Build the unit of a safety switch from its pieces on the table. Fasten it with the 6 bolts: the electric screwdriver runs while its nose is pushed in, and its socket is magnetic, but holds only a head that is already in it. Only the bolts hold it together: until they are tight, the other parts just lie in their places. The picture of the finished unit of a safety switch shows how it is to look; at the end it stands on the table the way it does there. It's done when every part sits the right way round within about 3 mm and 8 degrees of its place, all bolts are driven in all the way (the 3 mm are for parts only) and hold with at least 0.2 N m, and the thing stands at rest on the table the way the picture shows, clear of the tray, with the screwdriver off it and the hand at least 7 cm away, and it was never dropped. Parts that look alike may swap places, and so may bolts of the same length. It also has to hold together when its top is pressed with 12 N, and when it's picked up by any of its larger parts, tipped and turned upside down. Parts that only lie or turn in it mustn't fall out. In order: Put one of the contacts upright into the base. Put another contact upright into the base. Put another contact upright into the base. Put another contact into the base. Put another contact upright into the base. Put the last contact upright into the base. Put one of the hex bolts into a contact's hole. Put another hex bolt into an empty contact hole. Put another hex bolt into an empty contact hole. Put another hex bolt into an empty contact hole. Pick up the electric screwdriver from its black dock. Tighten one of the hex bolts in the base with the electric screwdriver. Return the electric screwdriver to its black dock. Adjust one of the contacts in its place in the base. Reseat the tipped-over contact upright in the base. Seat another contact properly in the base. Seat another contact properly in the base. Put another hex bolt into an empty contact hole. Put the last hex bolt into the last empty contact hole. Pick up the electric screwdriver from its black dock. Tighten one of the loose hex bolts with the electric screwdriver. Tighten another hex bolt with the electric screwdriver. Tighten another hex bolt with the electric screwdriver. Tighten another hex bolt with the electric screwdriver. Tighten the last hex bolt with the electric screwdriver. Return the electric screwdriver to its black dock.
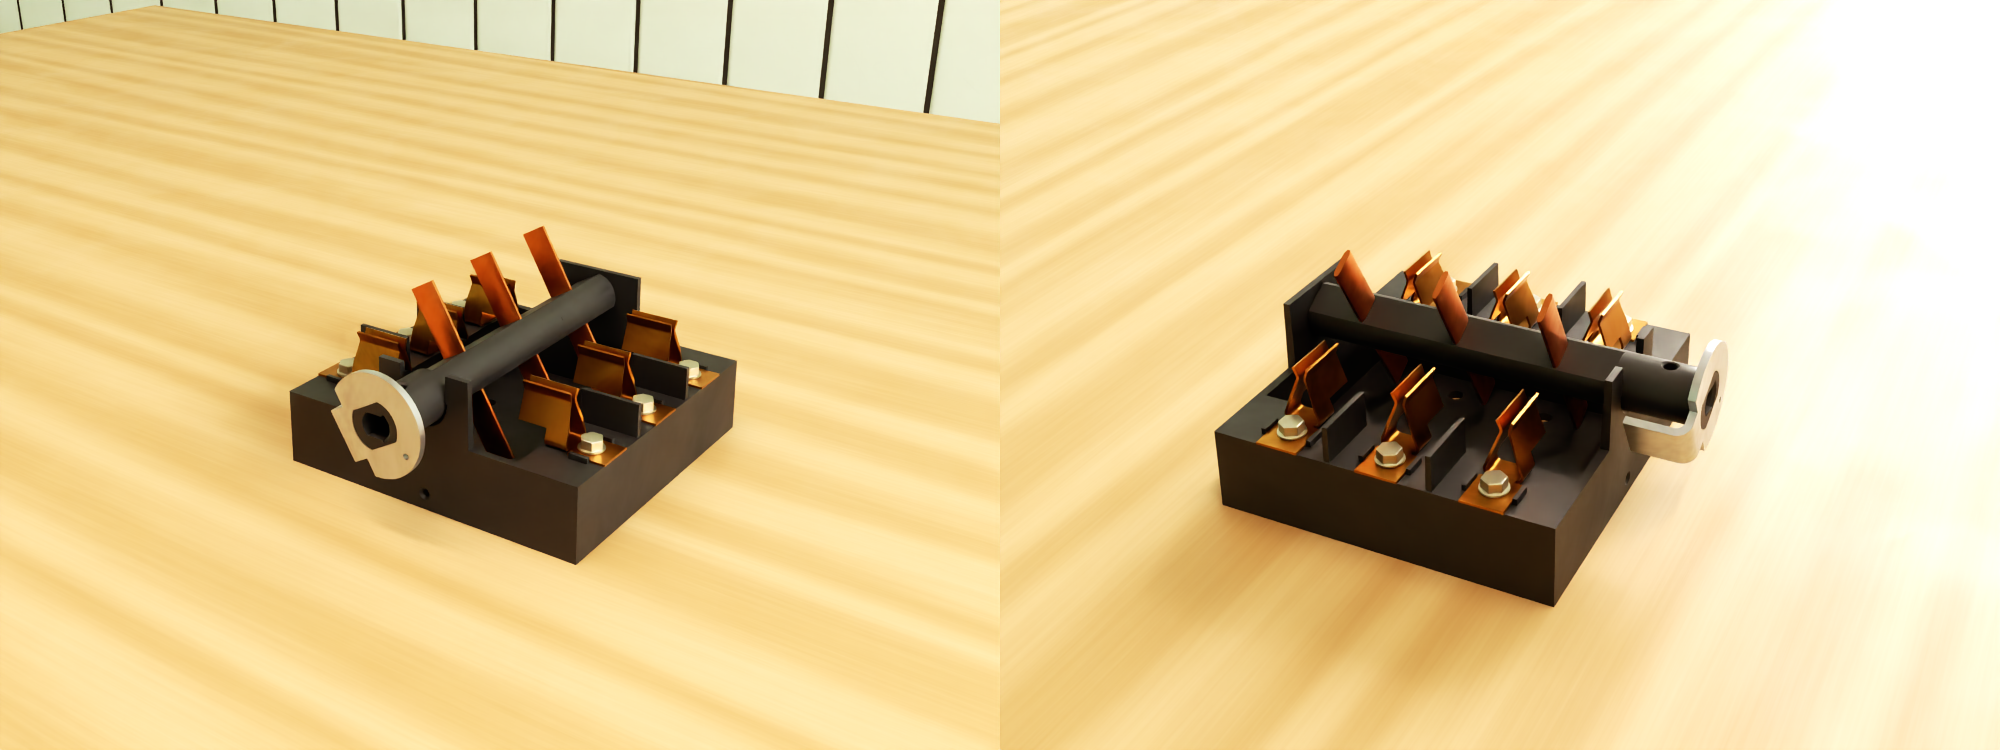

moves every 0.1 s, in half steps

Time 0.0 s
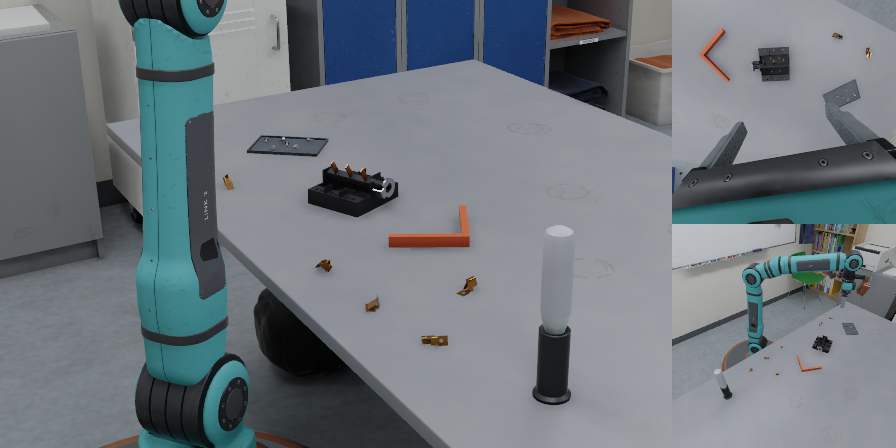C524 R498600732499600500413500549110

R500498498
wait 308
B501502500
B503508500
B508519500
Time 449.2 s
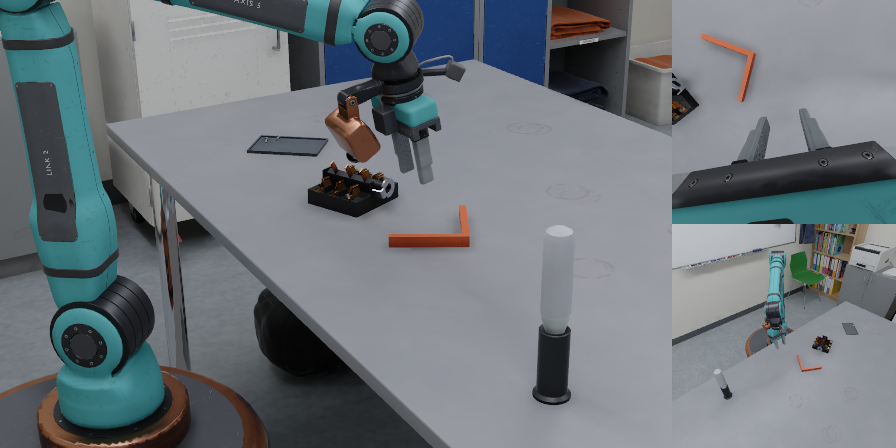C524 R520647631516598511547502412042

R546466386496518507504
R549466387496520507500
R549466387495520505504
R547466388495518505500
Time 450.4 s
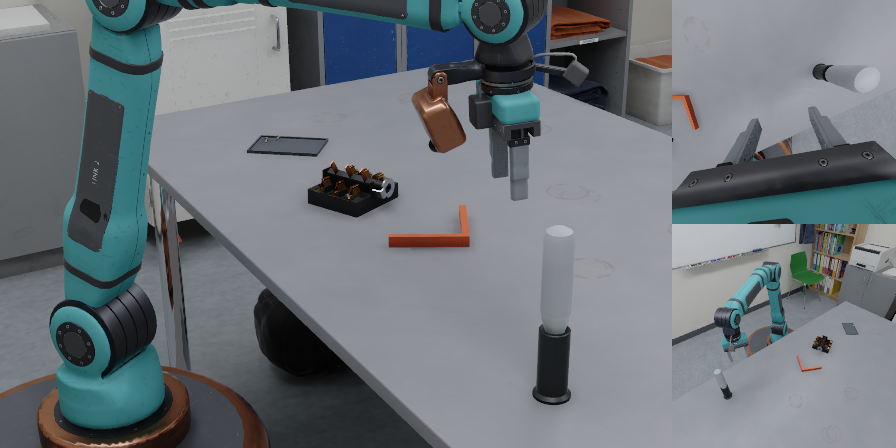C524 R546630573505600503517502401066

R545472388498518507503
R544484393498518507500
R543498399499518504500
R535520415499514504500
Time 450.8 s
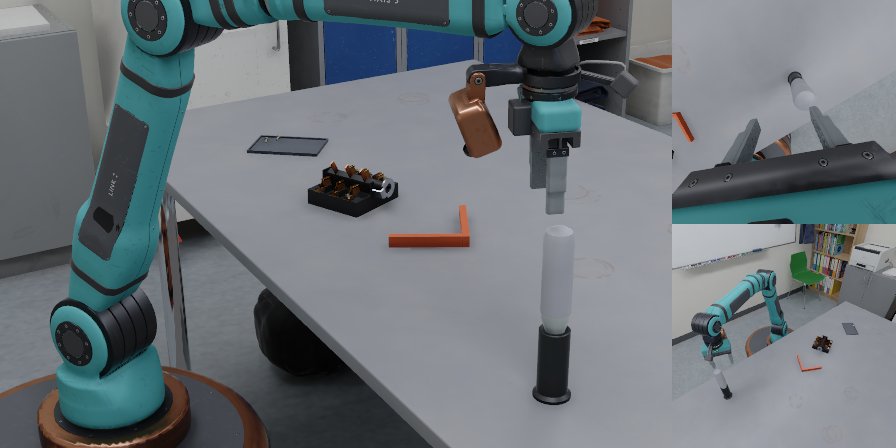C524 R554628555502600502506502400069

R526540436499510502500
R513562460499506502500
R505576478498504500505
R500580492
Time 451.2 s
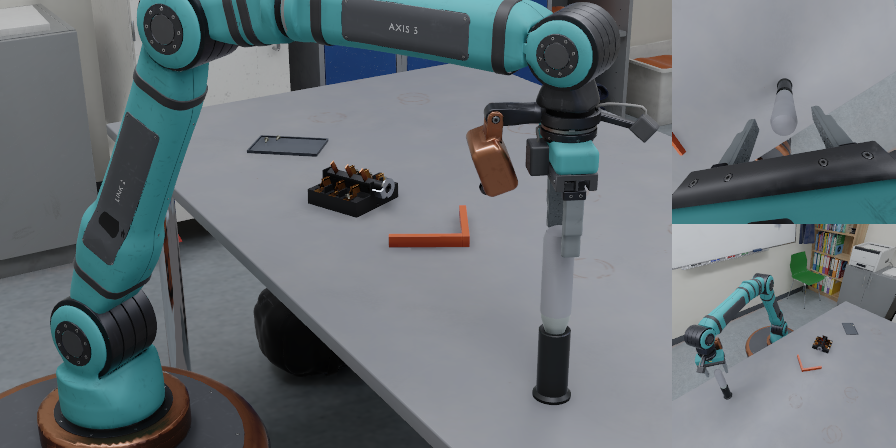C524 R557639548500600501502501400074

R498574499500500500497
R498556500500500500500
R498536500
R498516500
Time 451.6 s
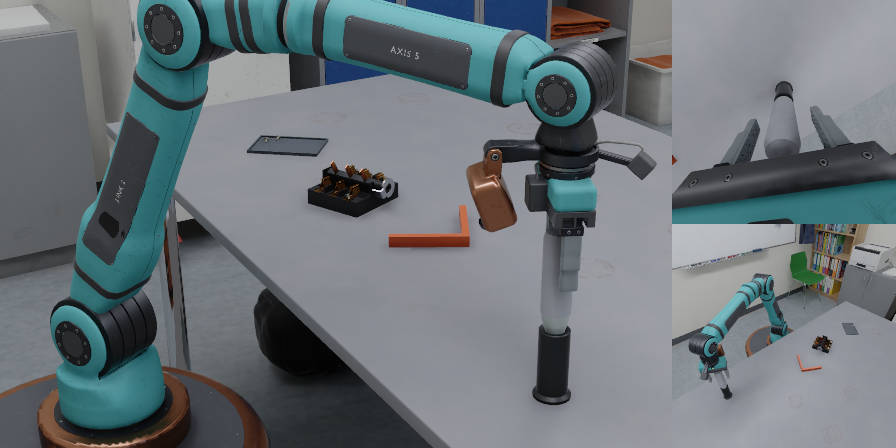C524 R556648548500600501502501400071

hold
hold
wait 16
R498500499500500500493
R496506499
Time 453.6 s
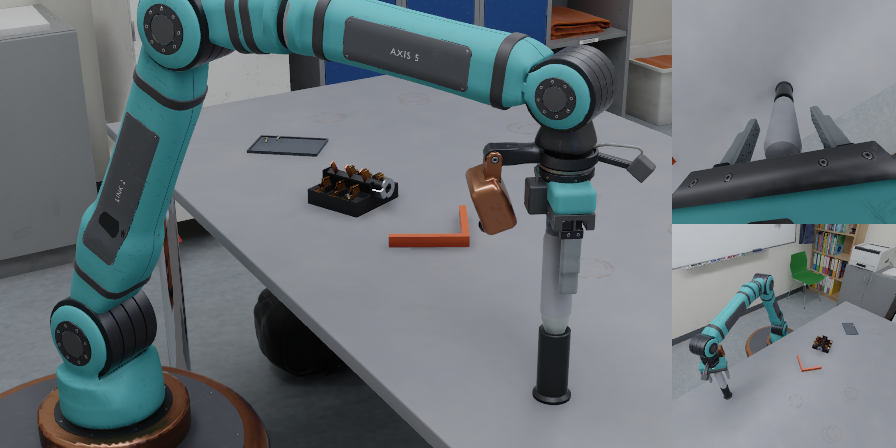C524 R556649548500600501502501400071

R494514499500500500486
R492522502
R492524502500500500497
R494522501
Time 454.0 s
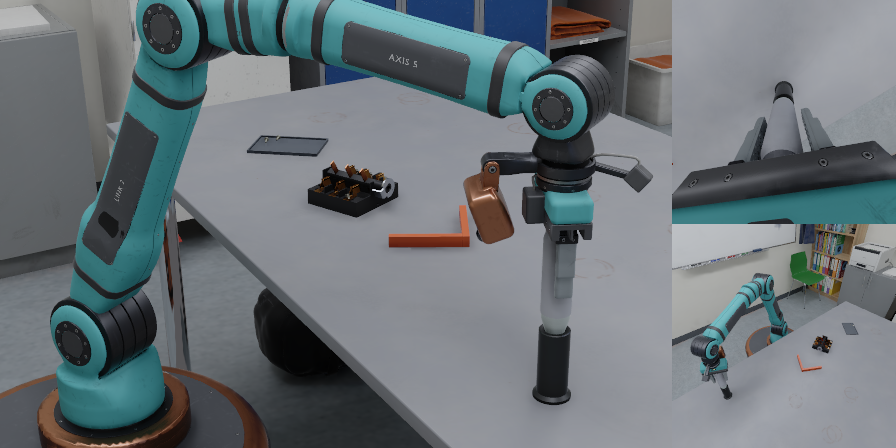C524 R556652548500600501502501400047

R496514501
R498506500
hold
R498502500500500500460
